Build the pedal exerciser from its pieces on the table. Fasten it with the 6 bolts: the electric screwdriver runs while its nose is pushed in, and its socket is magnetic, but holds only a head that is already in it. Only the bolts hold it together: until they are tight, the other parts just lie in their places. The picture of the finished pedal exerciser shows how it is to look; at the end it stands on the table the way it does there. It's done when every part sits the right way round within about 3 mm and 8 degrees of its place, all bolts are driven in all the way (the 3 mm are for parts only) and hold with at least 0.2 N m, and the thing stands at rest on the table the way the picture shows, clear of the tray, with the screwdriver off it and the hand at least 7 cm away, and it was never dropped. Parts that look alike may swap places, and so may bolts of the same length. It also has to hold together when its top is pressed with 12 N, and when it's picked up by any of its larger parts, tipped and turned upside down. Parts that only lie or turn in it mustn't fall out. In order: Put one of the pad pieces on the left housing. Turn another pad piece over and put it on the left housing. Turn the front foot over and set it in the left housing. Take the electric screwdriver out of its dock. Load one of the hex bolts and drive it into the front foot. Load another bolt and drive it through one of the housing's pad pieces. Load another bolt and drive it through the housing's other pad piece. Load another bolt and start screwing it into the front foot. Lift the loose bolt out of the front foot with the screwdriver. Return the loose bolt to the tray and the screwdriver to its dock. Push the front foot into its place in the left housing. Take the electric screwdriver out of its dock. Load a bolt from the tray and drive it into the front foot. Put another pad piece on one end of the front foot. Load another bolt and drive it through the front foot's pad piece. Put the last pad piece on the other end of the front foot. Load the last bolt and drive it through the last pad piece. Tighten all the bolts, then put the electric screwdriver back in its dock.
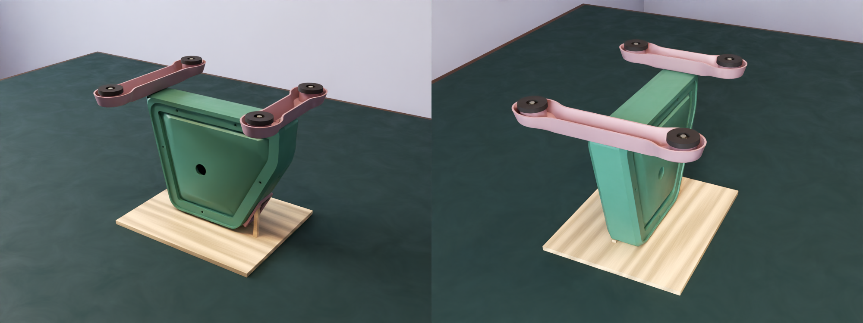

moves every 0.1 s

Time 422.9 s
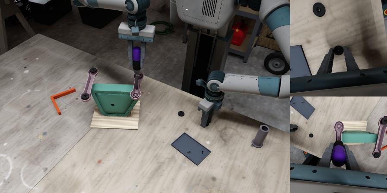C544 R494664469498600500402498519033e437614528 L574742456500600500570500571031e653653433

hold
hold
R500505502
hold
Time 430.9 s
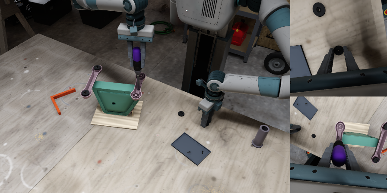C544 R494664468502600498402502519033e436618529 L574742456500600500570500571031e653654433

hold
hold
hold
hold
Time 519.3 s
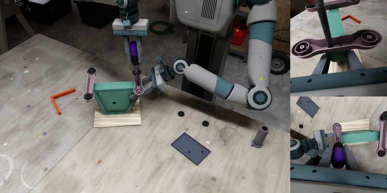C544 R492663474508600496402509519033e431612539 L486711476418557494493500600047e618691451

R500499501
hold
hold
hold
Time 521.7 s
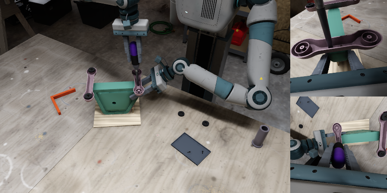C544 R492663474508600496402509519033e431612539 L485712476418557494493500600047e618691451

hold
R500500501
R500499501
hold
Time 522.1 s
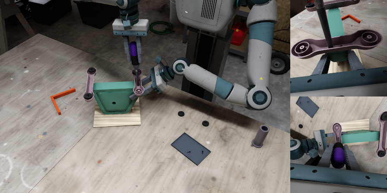C544 R492663474508600497402509519033e431612538 L485712476418557494493500600047e618691451

hold
hold
hold
hold
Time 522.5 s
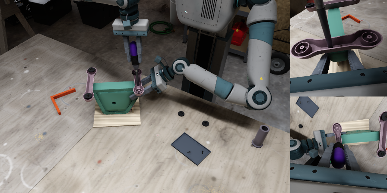C544 R492663474508600497402508519033e431612538 L485712476418557494493500600047e618691451

hold
hold
hold
hold
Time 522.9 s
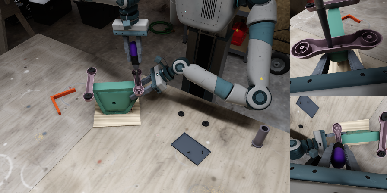C544 R492663474508600496402508519033e431612539 L485712476418557494493500600047e618691451

hold
hold
hold
hold
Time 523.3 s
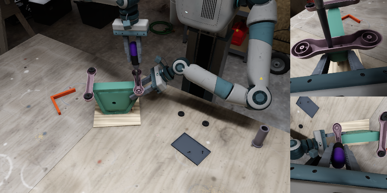C544 R492663474508600496402508519033e431612539 L485712476418557494493500600047e618691451

hold
hold
hold
hold
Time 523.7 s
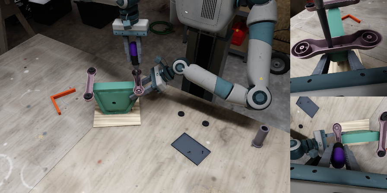C544 R492663474508600496402508519033e431612539 L485712476418557494493500600047e618691451

hold
hold
hold
hold
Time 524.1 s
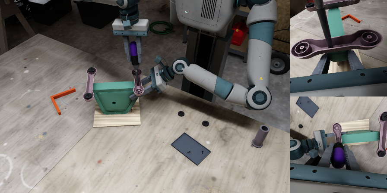C544 R492663474508600496402508519033e431612538 L485712476418557494493500600047e618691451

hold
hold
hold
hold
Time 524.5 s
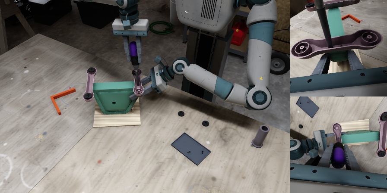C544 R492663474508600496402509519033e431612539 L485712476418557494493500600047e618691451

hold
hold
hold
hold
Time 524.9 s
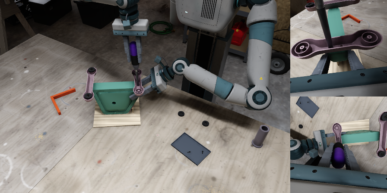C544 R491663474508600496402509519033e431612539 L485712476418557494493500600047e618691451

hold
hold
hold
hold
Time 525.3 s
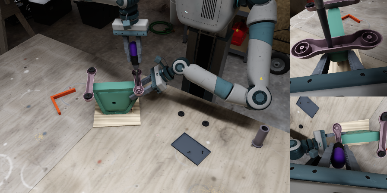C544 R492663474508600496402508519033e431612539 L485712476418557494493500600047e618691451

hold
hold
hold
hold
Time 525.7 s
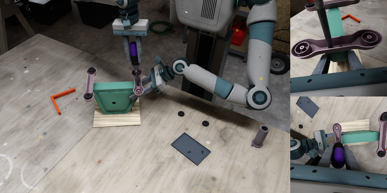C544 R492663474508600496402508519033e431612539 L485712476418557494493500600047e618691451

hold
hold
hold
hold
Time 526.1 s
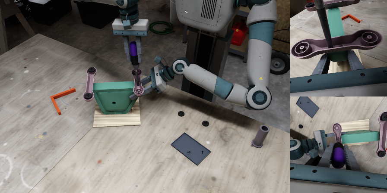C544 R492663474508600496402508519033e431612539 L485712476418557494493500600047e618691451

hold
hold
hold
hold
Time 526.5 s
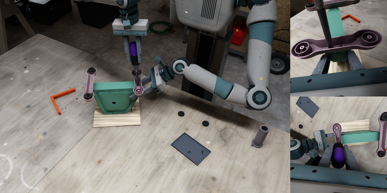C544 R491663474508600496402509519033e431612539 L485712476418557494493500600047e618691451

hold
hold
hold
hold
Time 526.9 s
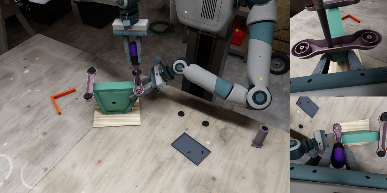C544 R492663474508600496402508519033e431612539 L485712476418557494493500600047e618691451

hold
hold
hold
hold
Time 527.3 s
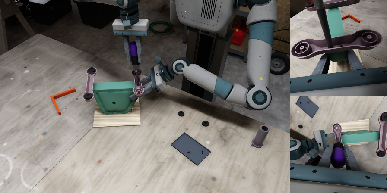C544 R492663474508600496402508519033e431612538 L485712476418557494493500600047e618691451

hold
hold
hold
hold
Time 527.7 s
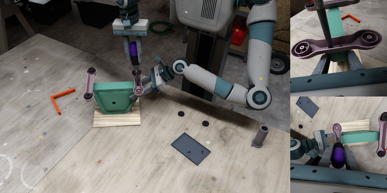C544 R492663474508600496402508519033e431612539 L485712476418557494493500600047e618691451

hold
hold
hold
hold
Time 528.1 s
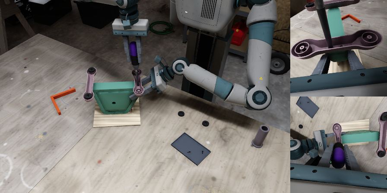C544 R491663474508600496402508519033e431612539 L485712476418557494493500600047e618691451

hold
hold
hold
hold
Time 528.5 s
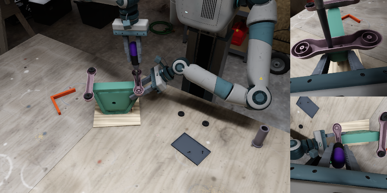C544 R491663474508600496402508519033e431612539 L485712476418557494493500600047e618691451

hold
hold
hold
hold
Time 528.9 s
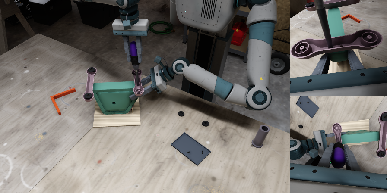C544 R492663474508600496402508519033e431612539 L485712476418557494493500600047e618691451

hold
hold
hold
hold
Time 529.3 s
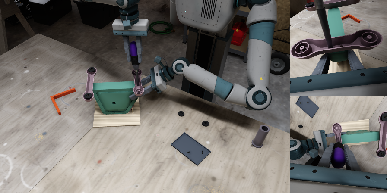C544 R491663474508600496402509519033e431612538 L485712476418557494493500600047e618691451

hold
hold
hold
hold
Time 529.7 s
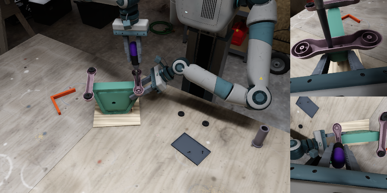C544 R492663474508600496402508519033e431612538 L485712476418557494493500600047e618691451

hold
hold
hold
hold
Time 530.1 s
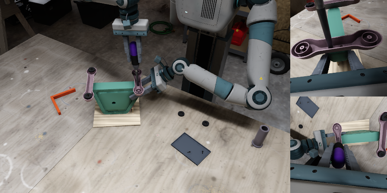C544 R491663474508600496402508519033e431612539 L485712476418557494493500600047e618691451

hold
hold
hold
hold
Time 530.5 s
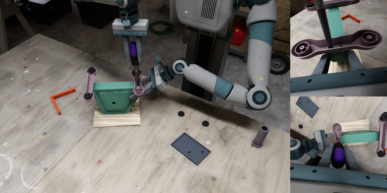C544 R491663474508600496402508519033e431612539 L485712476418557494493500600047e618691451

hold
hold
hold
hold
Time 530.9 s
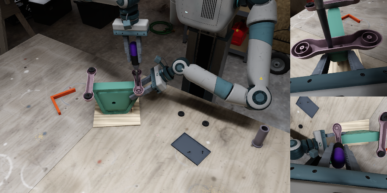C544 R492663474508600496402508519033e431612538 L485712476418557495493500600047e618691451

hold
hold
hold
hold
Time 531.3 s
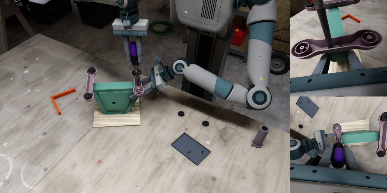C544 R492663474508600496402508519033e431612539 L485712476418557494493500600047e618691451

hold
hold
hold
hold
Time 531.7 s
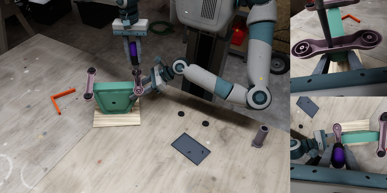C544 R491663474508600496402509519033e431612539 L485712476418557494493500600047e618691451

hold
hold
hold
hold
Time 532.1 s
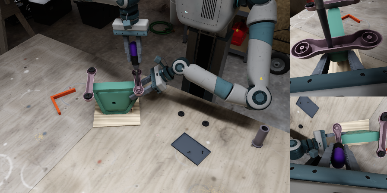C544 R491663474508600496402508519033e431612538 L485712476418557494493500600047e618691451

hold
hold
hold
hold
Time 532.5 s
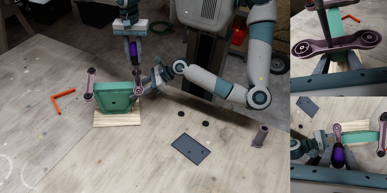C544 R491663474508600496402508519033e431612539 L485712476418557494493500600047e618691451

hold
R501500502501500500514
R501500502501500500511
hold
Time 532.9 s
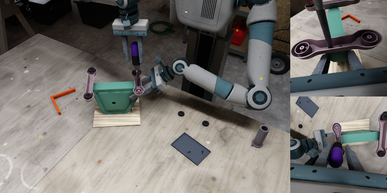C544 R491663474508600497402508519044e431612539 L485712476418557495493500600047e618691451

hold
R501499502
R502501506
R502502509
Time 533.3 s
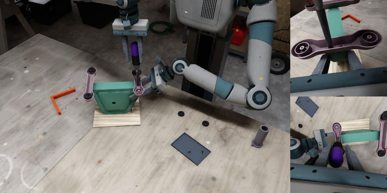C544 R492663475508600497402508519044e431612539 L485712476418557495493500600047e618691451

R502502509
hold
hold
hold
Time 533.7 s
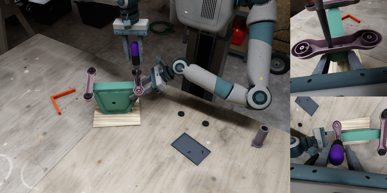C544 R492664477508600497402508519044e430612540 L485712476418557494493500600047e618691451

R501499501500500500460
R501499501500500500460
R501499501500500500464
R500500501
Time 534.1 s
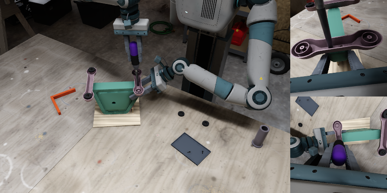C544 R492663477508600497402508519033e430612540 L485712476418557494493500600047e618691451

hold
hold
hold
hold
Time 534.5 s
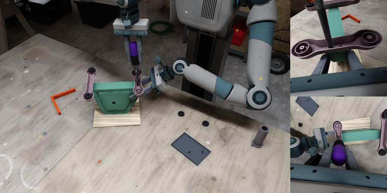C544 R492664477508600497402508519033e430612540 L485712476418557494493500600047e618691451

R500499501
hold
hold
hold
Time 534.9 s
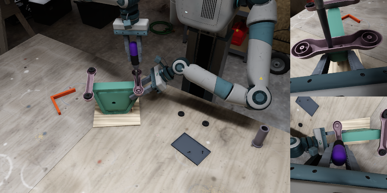C544 R492663477508600497402509519032e430612540 L485712476418557494493500600047e618691451

hold
hold
hold
hold
